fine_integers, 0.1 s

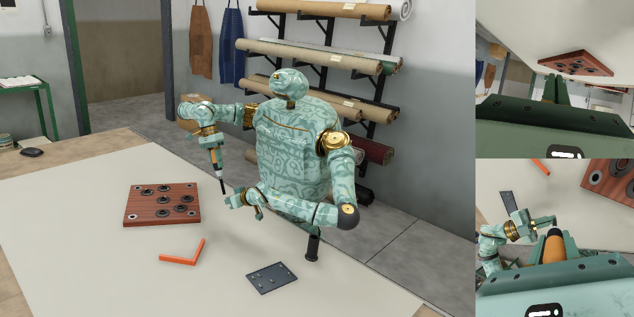R 458 -57 251, 1 41 -91, 0 -91 -41, 31. L 452 12 117, 0 -85 -53, 100 0 0, 3. Base. Camera 1249 939 863, -61 -68 -42, -75 66 4
45789,-5703,25141,-27215,23,-87,3108,45247,1202,11714,16097,16122,-8899,255,0,0,0

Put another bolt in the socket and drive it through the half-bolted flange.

45782,-5726,25222,-27209,24,-91,31,45214,1195,11708,16085,16143,-8899,49,1,-4,0
